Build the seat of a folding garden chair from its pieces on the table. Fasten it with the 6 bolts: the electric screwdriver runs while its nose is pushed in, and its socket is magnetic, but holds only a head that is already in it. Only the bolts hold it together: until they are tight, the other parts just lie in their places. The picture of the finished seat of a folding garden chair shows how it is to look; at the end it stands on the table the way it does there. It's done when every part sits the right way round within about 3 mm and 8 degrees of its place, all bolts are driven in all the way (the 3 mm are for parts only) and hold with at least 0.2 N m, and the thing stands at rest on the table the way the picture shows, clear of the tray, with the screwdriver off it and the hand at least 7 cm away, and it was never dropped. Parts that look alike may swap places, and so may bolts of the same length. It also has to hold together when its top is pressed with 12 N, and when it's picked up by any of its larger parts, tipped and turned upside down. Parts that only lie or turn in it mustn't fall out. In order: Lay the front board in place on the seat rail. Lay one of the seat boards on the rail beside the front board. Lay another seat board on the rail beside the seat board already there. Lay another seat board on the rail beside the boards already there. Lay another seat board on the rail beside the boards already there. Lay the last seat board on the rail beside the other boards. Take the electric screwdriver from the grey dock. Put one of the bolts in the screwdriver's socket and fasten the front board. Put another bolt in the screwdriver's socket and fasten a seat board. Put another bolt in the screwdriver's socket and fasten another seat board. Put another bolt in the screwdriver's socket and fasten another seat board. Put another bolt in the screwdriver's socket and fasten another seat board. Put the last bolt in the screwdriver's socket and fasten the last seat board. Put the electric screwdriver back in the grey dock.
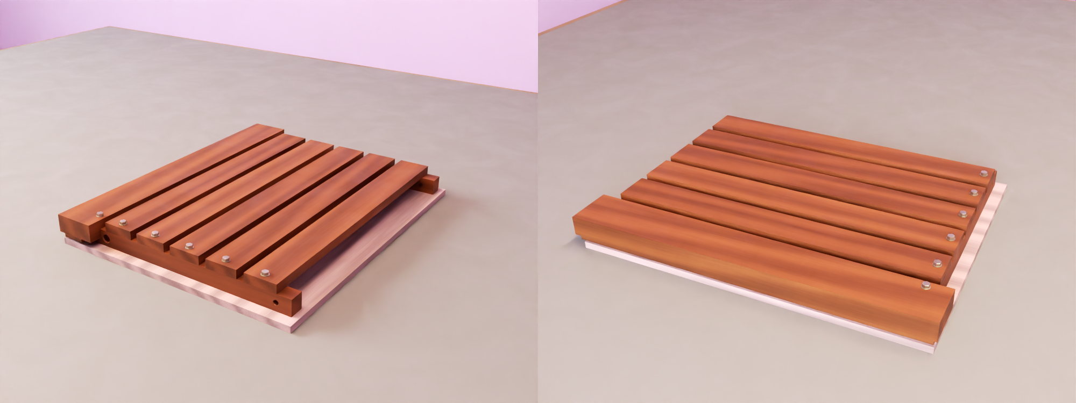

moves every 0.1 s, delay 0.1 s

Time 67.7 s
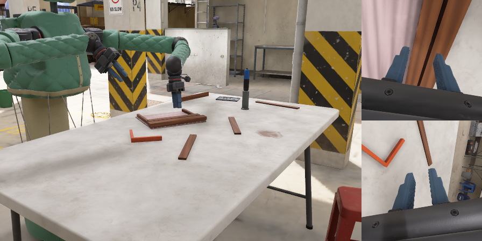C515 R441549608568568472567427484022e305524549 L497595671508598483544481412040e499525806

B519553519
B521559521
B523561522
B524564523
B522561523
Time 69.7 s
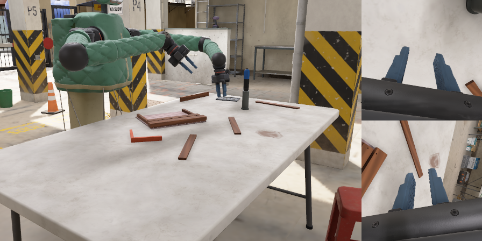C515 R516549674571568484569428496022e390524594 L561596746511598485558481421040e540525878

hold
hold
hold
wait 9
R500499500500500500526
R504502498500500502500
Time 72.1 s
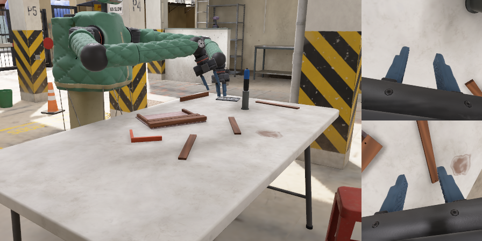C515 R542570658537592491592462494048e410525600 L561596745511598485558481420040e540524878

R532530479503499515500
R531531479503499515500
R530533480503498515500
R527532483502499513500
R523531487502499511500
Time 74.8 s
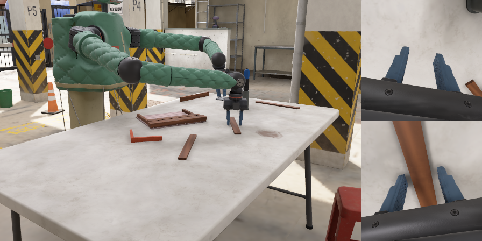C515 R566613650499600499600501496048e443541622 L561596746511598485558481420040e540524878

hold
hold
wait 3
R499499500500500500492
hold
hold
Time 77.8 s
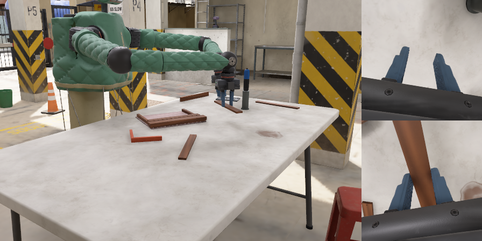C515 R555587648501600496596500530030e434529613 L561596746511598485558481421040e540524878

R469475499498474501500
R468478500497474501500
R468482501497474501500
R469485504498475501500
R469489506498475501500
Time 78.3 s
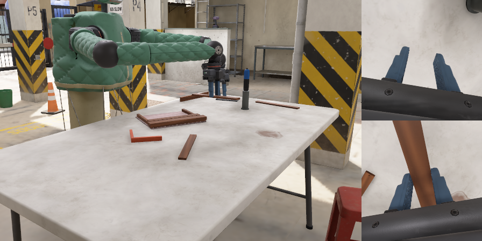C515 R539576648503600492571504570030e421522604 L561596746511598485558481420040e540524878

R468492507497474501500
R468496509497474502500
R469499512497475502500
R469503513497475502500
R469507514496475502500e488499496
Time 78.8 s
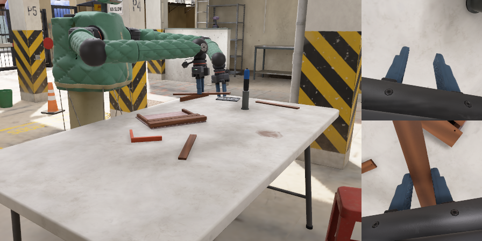C515 R523574653506599488531509595030e409519599 L561596745511598485558481420040e540524878

R469510515496475503500
R470512517497475503500
R468518519497474503500
R469519520497475503500
R472521519497478503500
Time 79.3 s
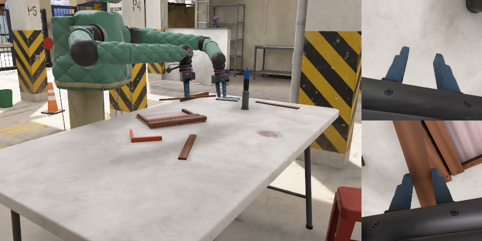C515 R507582661508598485484517597030e401520596 L561596745511598485558481420040e540523878

R476523517497481502500
R481523514497485502500
R487521509498490501500
R493515505
R497508502
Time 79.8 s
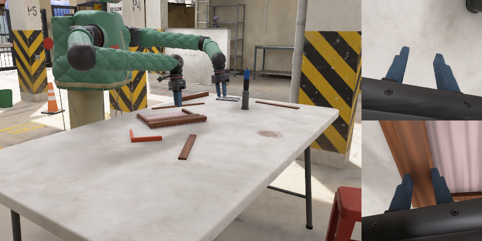C515 R497594668509598482457520588030e398524596 L561596745511598485558481420040e540523878

R499504501
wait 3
R499498500
hold
hold
R496501502
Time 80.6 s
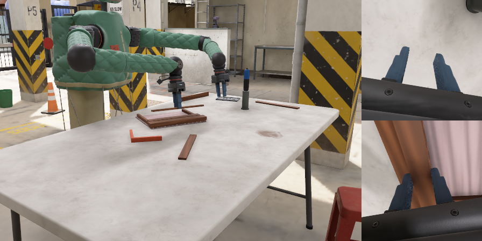C515 R497596668509598482458520588030e398525596 L561596745511598485558481420040e540523878

R491505505
R485511508500499500500
R480516509
R481518508501500500500
R486517506
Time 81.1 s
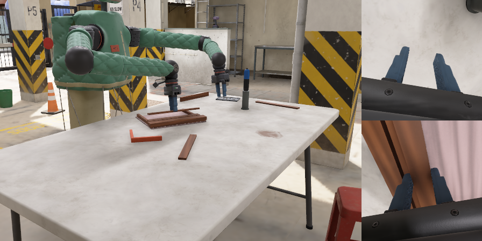C515 R490602671509598482457520588030e395528595 L561596745511598485558481420040e540523878

R493512504
R496508503
R498504501
R499502501
hold
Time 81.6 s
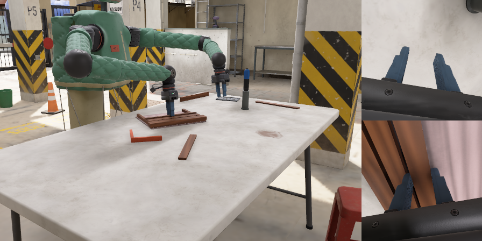C515 R488607673509598483457519588030e394531595 L561596745511598485558481420040e540523878

hold
hold
hold
hold
R499500500500500500515
R499499500500500500510
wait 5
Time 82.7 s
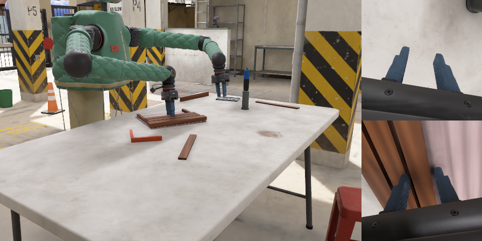C515 R487607673509598483457519588040e393531595 L561596745511598485558481420040e540523878

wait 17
R499496501
R499492501
R500486499
R500480496500502500500
R501476491500506499509
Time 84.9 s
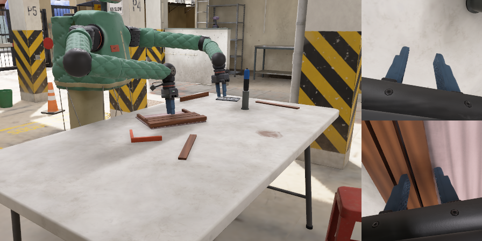C515 R488603672509598483458519589040e393530595 L561596745511598485558481420040e540523878

R502475482501511498500
R504478473503515498500
R505484465503520498500
R506488461503523498500
R506491458503525498500
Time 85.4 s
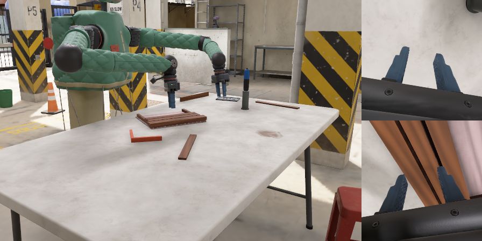C515 R490593659508598485483517597049e386525593 L561596745511598485558481420040e540523878

R506492459503525497500e486496497
R506493458503525497500
R507493459503524497500
R506493461503524498500
R506494461503525498500
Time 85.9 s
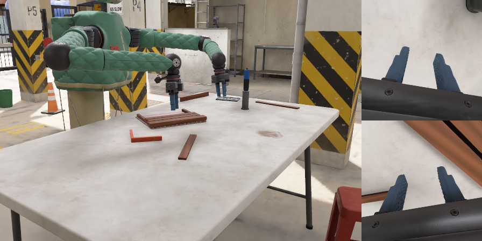C515 R493590636506599488528510595049e376523591 L561596745511598485558481420040e540524878

R507496460503525498500
R509498459503525498500
R508498459502525499500
R507498460502525499500e506499501
R507498459502525499500
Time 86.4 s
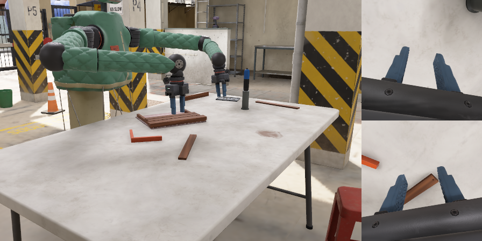C515 R497589614503600491568504573049e372524591 L561596745511598485558481420040e540524878

R507498460502524499500
R507500459502525499500
R507500459502525499500
R506501458502525500500
R506501459501525500500
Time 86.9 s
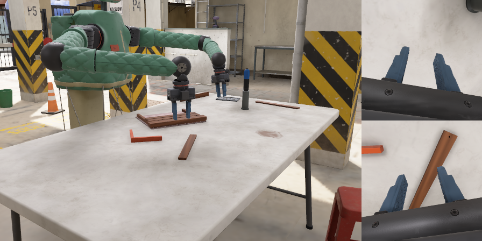C515 R501590592501600496594500535049e373523591 L561596745511598485558481420040e540523878

R506502459501525500500
R506504460501524500500
R506507464501522500500
R506509472501518500500
R504511479501513500500
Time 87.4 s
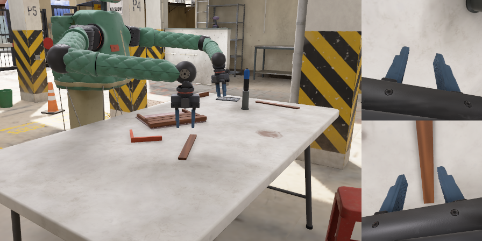C515 R505594571499600499600501493049e379525592 L561596745511598485558481420040e540523878

R502510487500508500500
R501508495499504500500
R500505500
R499502501
hold
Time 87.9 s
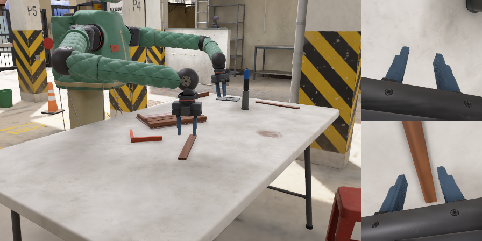C515 R506599566499600499598501482049e382528593 L561596745511598485558481420040e540523878

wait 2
R500498502
hold
R500501504e510501502
R500506507
R501513511
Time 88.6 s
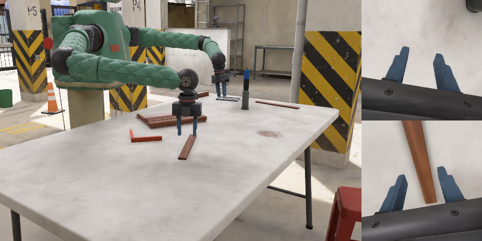C515 R506600566499600499598501482049e382528593 L561596745511598485558481420040e540523878

R502519516
R502521516
R502519512
R502514508
R501510505
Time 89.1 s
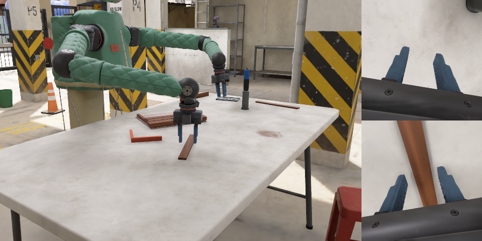C515 R507610573499600499598501482049e384531593 L561596745511598485558481420040e540523878

R500504503
R499500501
R500498501500500500474
hold
hold
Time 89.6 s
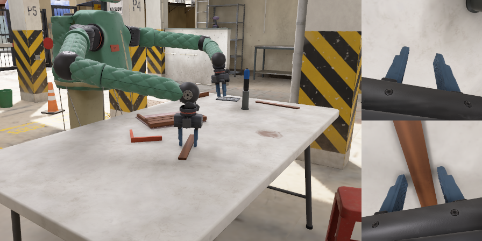C515 R507613573499600499598501482049e384533594 L561596745511598485558481420040e540523878

R499498501
hold
hold
R499498501500500500492
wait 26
R500496501
R500491502
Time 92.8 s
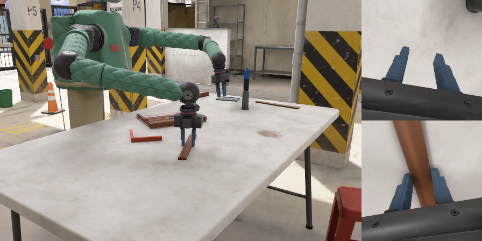C515 R507613573499600499598501482030e384533594 L561596745511598485558481420040e540523878

R500485503
R499477505500501500500
R497472510500503500500
R494471518499505499500
R492475527499507499500
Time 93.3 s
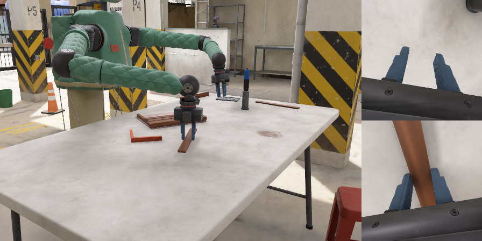C515 R507605575499600499598501480030e382530593 L561596745511598485558481420040e540523878

R489479537499510499500
R488483544498512499500
R487485547498513499500e495496499
R488486548499513499500
R487488548499513499500
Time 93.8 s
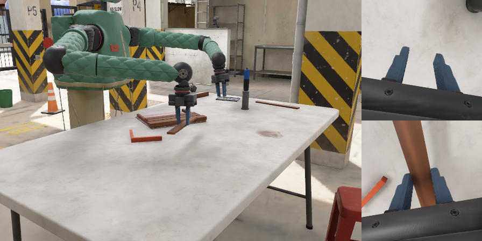C515 R502595595501600496593497462030e374526591 L561596745511598485558481420040e540523878

R487491549499513499500
R486492549499513499500
R486493549498513498500
R486493549498513498500
R486494550499513498500e509502500
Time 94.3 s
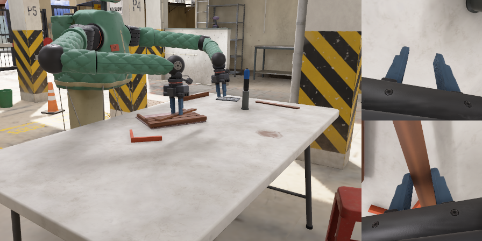C515 R494591620503600492581493442030e371526591 L561596745511598485558481420040e540523878

R487495550499513498500
R487496550499513498500
R487495550499513498500
R487499550499513498500
R488500551499513498500
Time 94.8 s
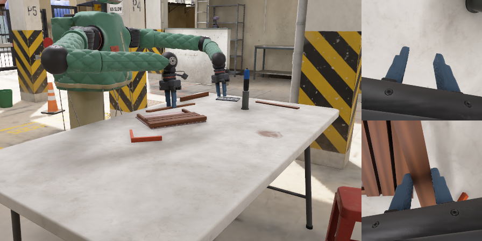C515 R487589646505599489564488424030e374527591 L561596745511598485558481420040e540524878

R488503548499512498500
R488506543499511498500
R490508533499509498500
R492509524500506499500e515508505
R495509515500504499500
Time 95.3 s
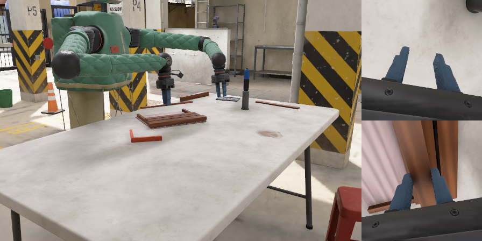C515 R481592669506599486546485413030e383533593 L561596745511598485558481420040e540524878

R497508507
R499506502
R500502500
hold
hold
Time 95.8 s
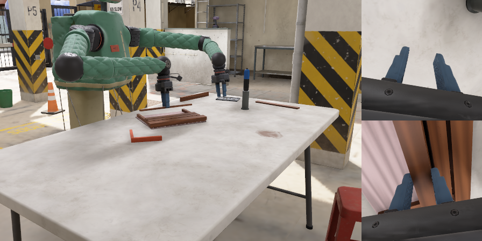C515 R480596673507599486543484411030e385534594 L561596745511598485558481420040e540523878

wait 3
R499499501
R500502506
R502507512
R503514518
R504518520
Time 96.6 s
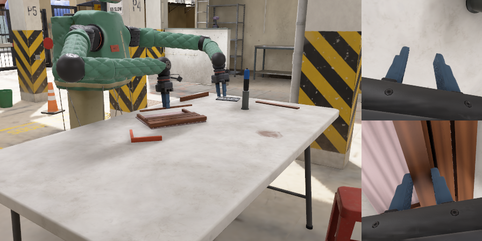C515 R481598675507599486543484411030e387536595 L561596745511598485558481420040e540523878

R503517517
R502513511500500501500
R500509506
R500505502
R500503500
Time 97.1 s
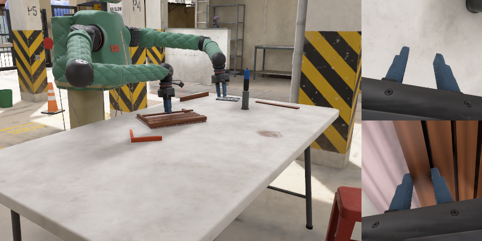C515 R482606682505599486543485411030e394542598 L561596745511598485558481420040e540523878

R499501500
hold
hold
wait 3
R499499501500500500515
R499499501500500500510
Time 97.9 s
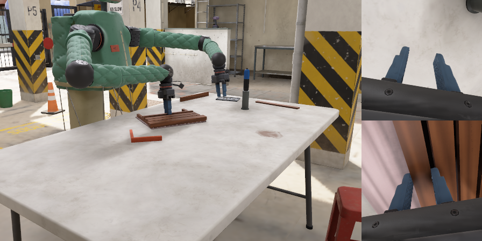C515 R482607682506599486543485411030e394542598 L561596745511598485558481420040e540523878

R499499500
hold
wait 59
L499499501500500500486
L498496503
L497493508501501500500
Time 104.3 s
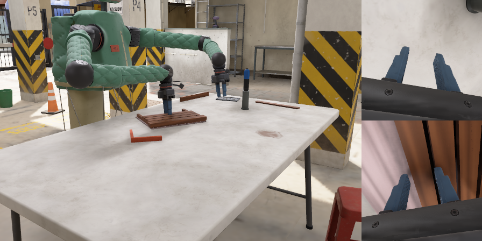C515 R482607682506599486543485411040e393542598 L561596745511598485558481420040e540523878

L495487516502502501500
L493481524502503501500
L490475532503504501500
R499498501 L488472537504505502500
L487473539505506503500
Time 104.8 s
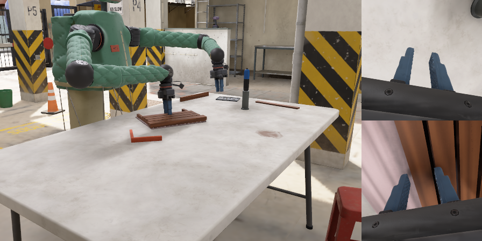C515 R482607682506599486543485411040e393542598 L558588755509599487554485418026e537519886

L486475540505506503500e489487526
Re504499501 L486476540505506502500
L486476541505506502500e485490527
Re503495501 L488476539504505503500
L489486535504504503500e488497520
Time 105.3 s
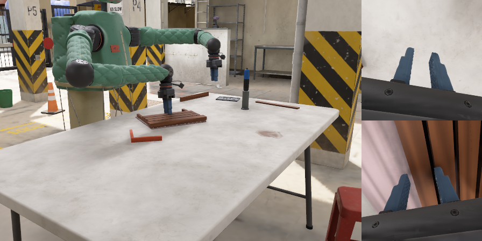C515 R483606682506599486543485411040e394541598 L551575776505600495546493411026e529511903

L493489525503504502500
L495489515502503501500
L495496509502501501500
hold
hold
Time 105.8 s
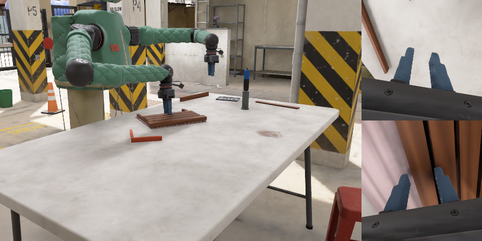C515 R482607682505599486543485411040e394541598 L548570788501600499541499409026e523510912

hold
L499498500
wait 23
L499497499
L501494496
L503490493
L506485489500501500500
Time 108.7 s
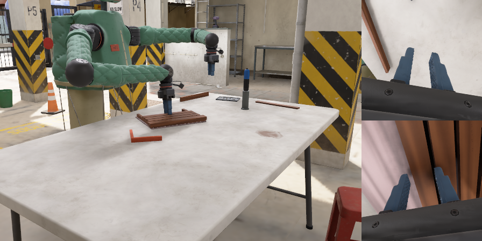C515 R482607682506599486543485411040e394541598 L548569788501600500541499409026e524509912

L508482486
L508481484
L507483486
L505488490
L503492494
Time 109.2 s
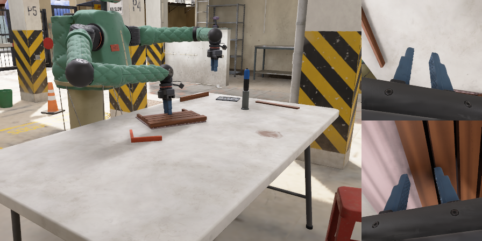C515 R482607682506599486543485411040e394541598 L552561781500600500540500408026e528507905

hold
hold
hold
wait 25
L499498501
L499498502500498500500
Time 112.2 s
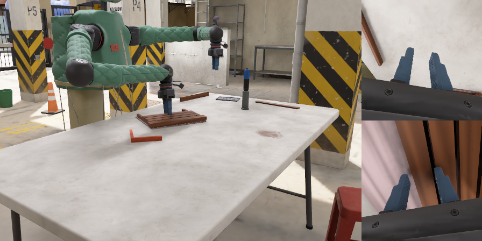C515 R482607682506599486543485411040e394541598 L553560780501600500540499408026e529506903

L500498504500494500500
L501499507500491500500
L502499509500489500500e498499502
L502498509500488500500
R499499500 L502497507500489499500
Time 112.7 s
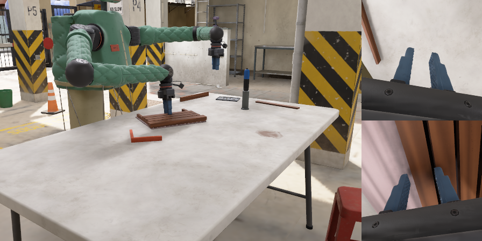C515 R482607682506599486543485411040e394542598 L554560782500600500550499414026e527506906

L502496504500493499500
L500499503500496500500
hold
hold
hold
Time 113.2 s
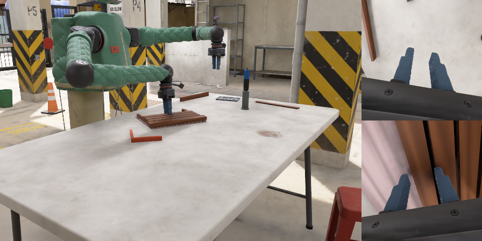C515 R482607682506599486543485411040e394542598 L555560785501600500560499420026e526506908

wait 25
L500499500
L502500501
L505500503500499500500
L507501504500498500500
L508501504500498500500
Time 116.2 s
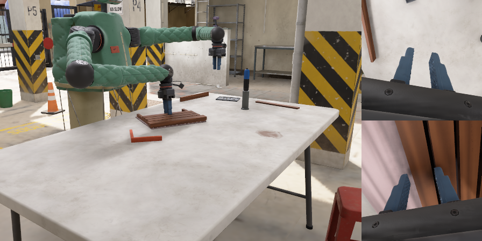C515 R482607682506599486543485411040e394542598 L556560785501600500561499420026e526506908

L506501503
L504500502500499499500
hold
hold
hold
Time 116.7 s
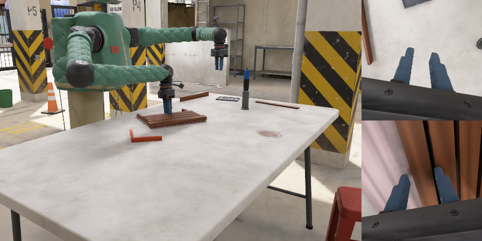C515 R482607682506599486543485411040e394542598 L560561787501600500562499422026e525507909

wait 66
L499500502500501500500
L499502504500503500500
L499506508500506500500
L500509512500509500500
L500513517500512500500
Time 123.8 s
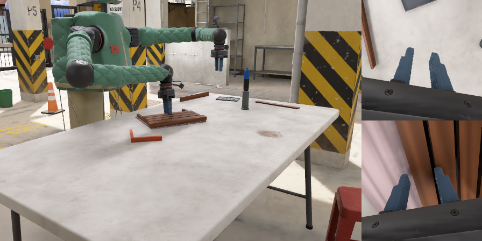C515 R482607682506599486543485411040e394542598 L560563789501600500558499418026e525508910

L500516521500515500500
L500516521500515500500
L501514519500513500500
L501511514500510500500
L500507509500507500500
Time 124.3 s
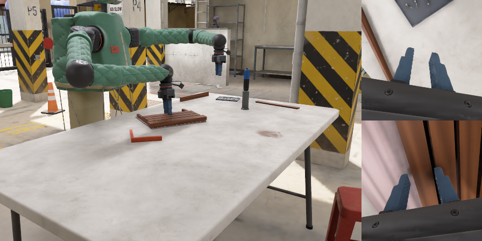C515 R482607682506599486543485411040e394542598 L561572800501600499536499407026e519511918

L499503505500504499500
hold
hold
hold
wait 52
R499496500 L495498501500499500500
